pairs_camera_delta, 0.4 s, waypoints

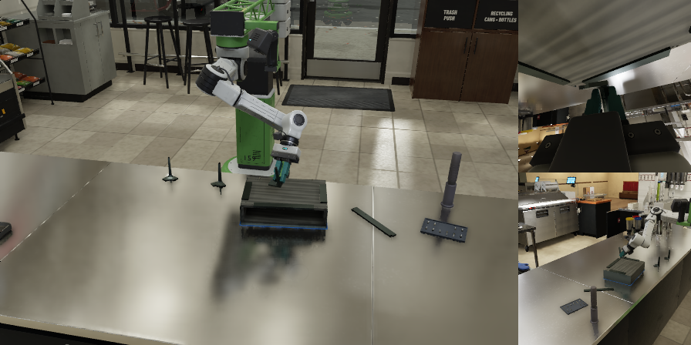R 73 22 1745, -27 94 -21, 91 17 -38, 17. Base. Camera 965, -1 -89 -45

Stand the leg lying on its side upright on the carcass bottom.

position x=+132 y=+34 z=-52 rotation rx=-14.1 ry=-15.9 rz=-3.0 grip=-17 | base forward=+0 left=+0 turn_left=+0.0
